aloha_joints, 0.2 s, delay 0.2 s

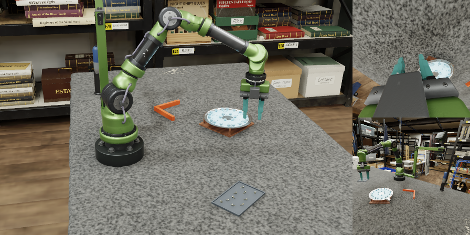R joints -14 32 -28 87 -5 75 74, 465 -47 895, 0 0 -100, -92 39 0, 40. Camera -90 -1337 1534, 19 88 -43, 98 -21 1
[-0.241, 0.567, -0.482, 1.525, -0.091, 1.314, 1.298, 0.43]

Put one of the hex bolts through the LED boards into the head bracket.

[0.021, 0.577, -0.415, 1.469, -0.142, 1.350, 0.759, 0.43]
